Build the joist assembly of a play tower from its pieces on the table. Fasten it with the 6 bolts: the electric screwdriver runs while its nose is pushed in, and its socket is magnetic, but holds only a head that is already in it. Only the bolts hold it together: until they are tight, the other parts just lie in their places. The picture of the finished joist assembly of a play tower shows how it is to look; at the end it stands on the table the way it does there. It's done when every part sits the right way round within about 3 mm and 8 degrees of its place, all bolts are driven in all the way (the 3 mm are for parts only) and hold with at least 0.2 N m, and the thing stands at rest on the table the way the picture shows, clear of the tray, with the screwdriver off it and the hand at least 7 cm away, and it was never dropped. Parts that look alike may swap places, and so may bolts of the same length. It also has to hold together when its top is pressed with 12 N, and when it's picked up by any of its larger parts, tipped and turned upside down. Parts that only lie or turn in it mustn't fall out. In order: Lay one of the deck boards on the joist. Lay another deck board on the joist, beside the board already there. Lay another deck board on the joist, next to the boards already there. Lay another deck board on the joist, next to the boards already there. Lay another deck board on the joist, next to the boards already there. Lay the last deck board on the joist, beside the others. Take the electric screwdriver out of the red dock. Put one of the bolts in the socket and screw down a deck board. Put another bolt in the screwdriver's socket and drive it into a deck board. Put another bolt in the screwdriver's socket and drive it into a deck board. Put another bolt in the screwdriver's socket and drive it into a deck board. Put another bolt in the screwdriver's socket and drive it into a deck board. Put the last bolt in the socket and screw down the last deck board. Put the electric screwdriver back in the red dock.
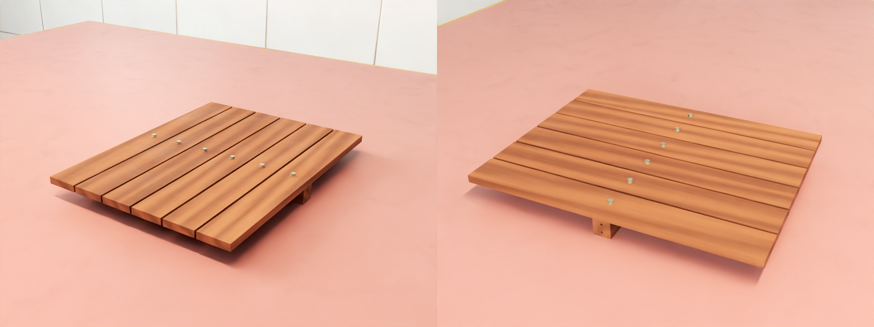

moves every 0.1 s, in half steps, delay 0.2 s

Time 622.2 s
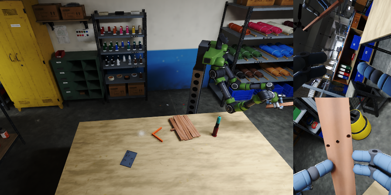C535 R784723533575564485449543426027t500479627i512522630m488523630e710761578 L817758595470490405476597498045t500532629i512470630m488470631e774771702

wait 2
B499499499
B493495496
B483488491
B471480485
B462474480
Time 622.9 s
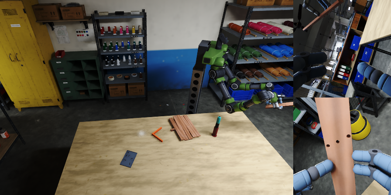C535 R780723532575565484447543427027t500479627i512522630m488523630e705761577 L813758593469490405476597498045t500532629i512470630m488470631e770771700

Ri500488496 B455469475
B450466472
B446464471
B445463471
Ri500488495m500489496 B447464471
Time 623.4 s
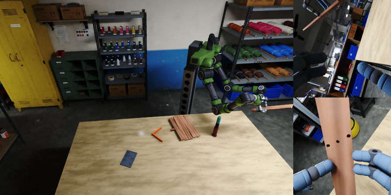C535 R739723521574564478442543431027t500479627i512522630m488523630e674761572 L777758579461490408476597500045t500532629i512470630m488470631e748771691

B450467473
B456470476
B463475479
B472481484
B482488490
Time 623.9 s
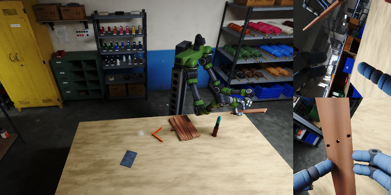C535 R690722512571564471436543437027t500479627i512523630m488523630e629761570 L733758567453490412477597502045t500532629i512470630m488470631e715771681

B492494496
B495494496
B490487492
B480477486
B471469481
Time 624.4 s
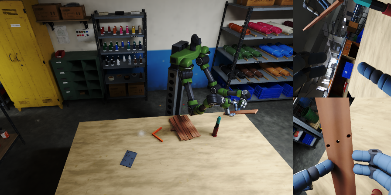C535 R677723511570564469433543439027t500479627i512523630m488523630e614761570 L722758563450490414476597503045t500532629i512470630m488470631e703770678

B465461477
B460456473
B457453471
B455452470
B456452470
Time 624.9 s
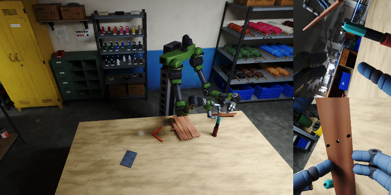C535 R635723502567564463429543445027t500479627i512523630m488523630e582761567 L684758551443490418477597505045t500532629i512470630m488470631e679771668

B458454471
B462458474
B467464478
B474472482
B482481487
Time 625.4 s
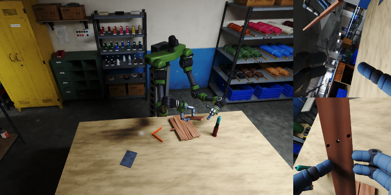C535 R582723496564564457424544452027t500479627i512523630m488523630e536761566 L637758540435490425478597507045t500532629i512470630m488470631e643771656

Rt500516489 B491490493
B496494497
R505498502 B494489495
Rm500489497 B488479489
Rt500516490 B482467483
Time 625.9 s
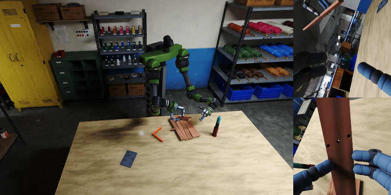C535 R567723496562564455422543455027t500479627i512523630m488523630e519761567 L622758538433490427477597508045t500532629i512470630m488470631e629770653

B476458478
Rm500489496 B472451474
B469446472
B467443470
B467443470
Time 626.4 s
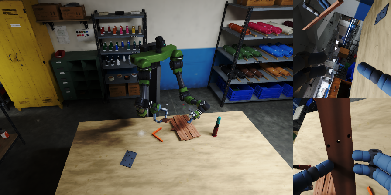C535 R523723490558564449418543462027t500479627i512523630m488523630e481761566 L582758528426490433478597510045t500532629i512470630m488470631e598771642

B468445470
B470449472
B473455476
B478462480
B484472485
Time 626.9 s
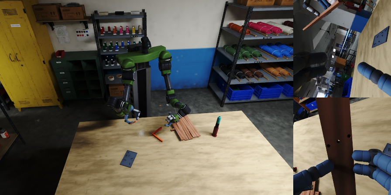C535 R474723489553564444415544470027t500479627i512523630m488523630e444761568 L536758521420490440480597512045t500532629i512470630m488470631e568771633

B490483490
B496492496
B498492496
B496484493
B492472487
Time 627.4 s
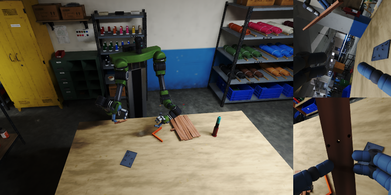C535 R455722490550564442414543473027t500479627i512523630m488523630e423761571 L518758519418490444480597512045t500532629i512470630m488470631e549770630

B488461482
B485452477
B483445474
B482441472
B481439472
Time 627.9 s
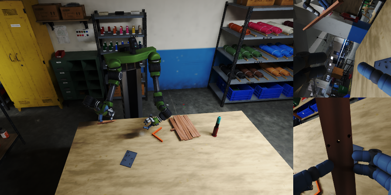C535 R423722489547564439412543479027t500479627i512523630m488523630e401761571 L488758514415490449481597514045t500532629i512470630m488470631e531771624

B481439471
B481441472
B482445473
B485451477
B488460481
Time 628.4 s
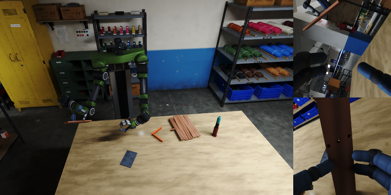C535 R370723491540564435411543488027t500479627i512523630m488523630e357761575 L438758509410490458482597516045t500532629i512470630m488470631e492771614

B491470486
B494481490
B498492496
hold
L505498502
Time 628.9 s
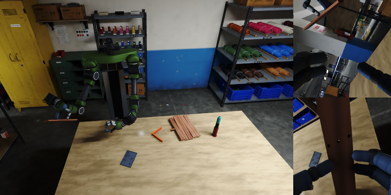C535 R342723494537564432410544493027t500479627i512523630m488523630e331761580 L411758509408490463483597517045t500532629i512470630m488470631e467771610

hold
hold
hold
hold
hold
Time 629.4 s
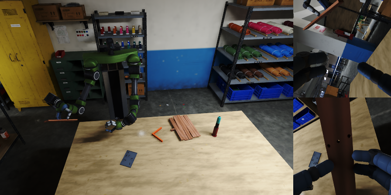C535 R343723494536564432410543493027t500479627i512523630m488523630e330761580 L411758508408490463483597517045t500532629i512470630m488470631e467770610

hold
hold
hold
hold
hold
hold
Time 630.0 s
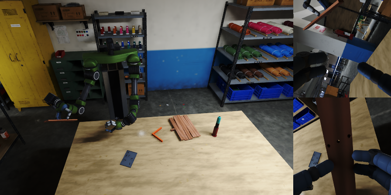C535 R343723494536564432410543493027t500479627i512523630m488523630e330761580 L411758508408490463483597517045t500532629i512470630m488470631e467770610

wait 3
R504498503
R512502507504496494500
R524506513511488486500
R541518520519480475500
R556528524527472467500
R565536529531470463500
R568538532533468462500
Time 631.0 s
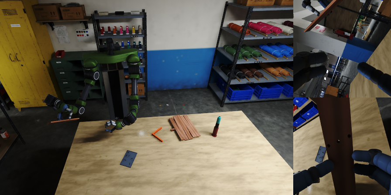C535 R348725496547565440415552490026t500479627i512523630m488523630e331762580 L411758508408490463483597517045t500532629i512470630m488470631e467770610

R571540533534468459500
R575544535534466459500
R574546534534468459500
R573546532533468462500
R572542530531470463500
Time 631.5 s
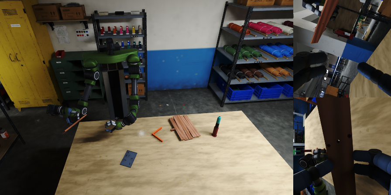C535 R365735504579556474440579488026t500479627i512523630m488523630e337767583 L411758508408490463483597517045t500532629i512470630m488470631e467770610

R572540530531470463500
R574542534532470460500
R578546538534468459500
R578546538532468460500
R576544534531468463500
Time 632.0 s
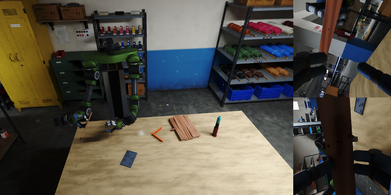C535 R380743510593536502464593498026t500479627i512523630m488523630e343771585 L411758508408490463483597517045t500532629i512470630m488470631e467770610

R573542532529470464500
R570540531530472466500
R557534526525478473500
R541526520519484480500
R522514514510490489500
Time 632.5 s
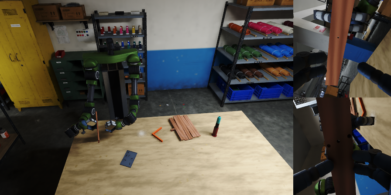C535 R397753518595503531492598517026t500479627i512523630m488523630e354776590 L411758508408490463483597517045t500532629i512470630m488470631e467770610

hold
R504500505
hold
hold
hold
hold
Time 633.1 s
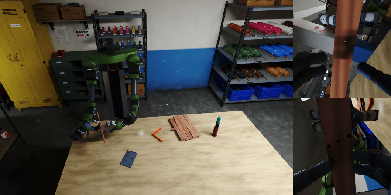C535 R399755520594496535496598521026t500479627i512523630m488523630e355777590 L411758508408490463483597517045t500532629i512470630m488470631e467770610

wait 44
Rm500488495
hold
hold
hold
hold
hold
hold
hold
hold
hold
hold
hold
hold
hold
hold
hold
hold
hold
hold
hold
hold
hold
hold
L496498500500500496500
L491496495501502488500
L480494492502502481500
L473494486505502478500
L469496486503502483500
L472496489
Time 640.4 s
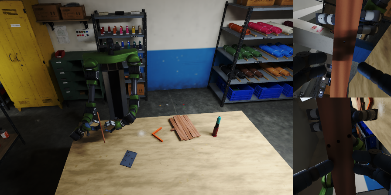C535 R400755520594496535496598521026t500479627i512523630m488523630e355777590 L409758507407497464490598518045t500532629i512470630m488470631e465768607

L479496492
L484496494
hold
hold
hold
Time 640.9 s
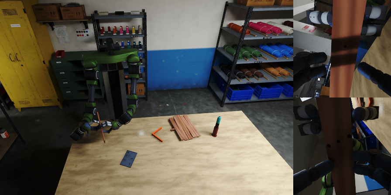C535 R399755520594496535496598521026t500479627i512523630m488523630e355777590 L404757504407503464496598519045t500532629i512470630m488470631e462764604

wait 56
L499498503
hold
Lt500495500i500505500m500505500
hold
Lt500495500i500505500m500505500
Lt500501500i500505500m500505500
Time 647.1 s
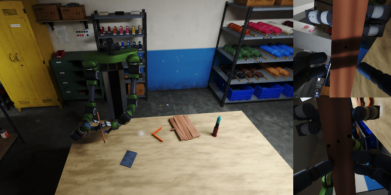C535 R399755520594496535496598521026t500479627i512523630m488523630e355777590 L403757504407503464496598519043t500531629i512470630m488470631e462764604

Lt500501500i500505500m500505500
Li500502500m500505500
Rt500515491 Lt500493498i500503499m500503499
Lt500485494i500507497m500507497
Lt500480489i500511494m500511494
Lt500483491m500512494
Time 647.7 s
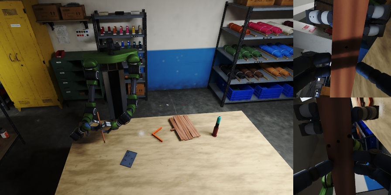C535 R399755520594496535496598521026t500479627i512523630m488523630e355777590 L403757504407503464496598519034t500528629i512477631m488477631e462764604

Rt500516490i500488496 Lt500486493i500513495m500513494
L499498503500500500500
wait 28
Lm500513495
hold
hold
hold
Lt500485492
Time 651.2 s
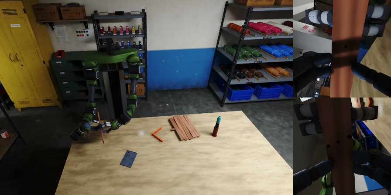C535 R399755520594497535496598521027t500479627i512523630m488523630e355777590 L403757504407503465496598519027t500522627i512478630m488478631e462764603

hold
Ri500489497
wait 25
Rt500516489
hold
hold
hold
hold
hold
hold
hold
hold
hold
hold
hold
hold
hold
hold
hold
hold
hold
hold
hold
Li500513494
hold
hold
Rt500515490m500489495
Rt500508496i500495499m500494498
Rt500499500i500499500m500500501
Rt500498500i500501500m500502500
Rt500497500i500503500m500503500
Rt500496500i500504500m500504500
Rt500493501i500507500m500507500
Rt500493502i500507500
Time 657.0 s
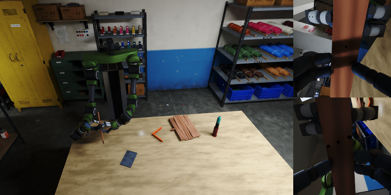C535 R399755520594496535496598521031t500477627i512525630m488525631e355777590 L403757504407503465496598519027t500522627i512478630m488478631e462764603

Rt500494502i500504500m500504500 Lm500512495
Rm500501500
Li500512495
hold
Rt500499500
hold
R501498502
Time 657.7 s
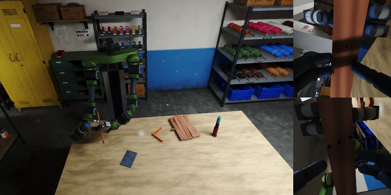C535 R399755520594496535496598521046t500468629i512531630m488531631e355777590 L403757504407503464496598519027t500523627i512479630m488479630e462764604

R498498501 L514496507499500498500
L532494511496498497500
R496498502 L561486513485496487500
R496498502 L589478511471490476500
R496498500 L612470506459488464500
R494498501 L623468503452484461500t500484491
R494498501 L631472504454484455500
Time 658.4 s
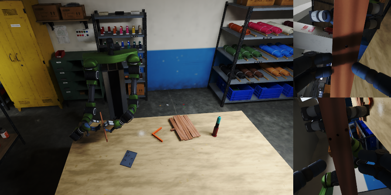C535 R399755520594496535496598521046t500468629i512531630m488531631e355776590 L412756506408507462502599511027t500523627i512479630m488479630e465767606

R494498501 L633478505459482455500
R493498499 L633486510464482453500
R493498499 L632492512471482454500
R493498499 L632498517478482453500
R493498499 L633504518482482453500
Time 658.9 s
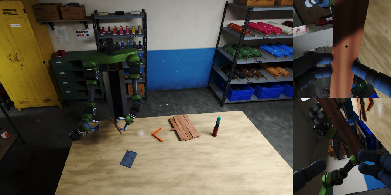C535 R397755519594496535496598521046t500468629i512531630m488531631e354776589 L442751506419522445538590480027t500523627i512479630m488479630e474772612

R491498500 L634508520487480453500
R491498500 L634512520491480453500
R491498500 L631514524496480455500
R492498497 L628516527499480456500
R492500497 L628520532504480458500
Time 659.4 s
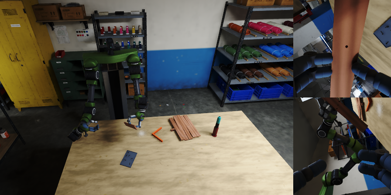C535 R395755518594496535496598521046t500468629i512531630m488531631e353775589 L469752509436538433566571478027t500523627i512479630m488479630e479774615

R493500499 L626524533509482458500
R491498500 L625530534512482461500
R491496500 L625534534515482462500
R490496498 L624536536518482463500
R491498500 L622536537523482465500
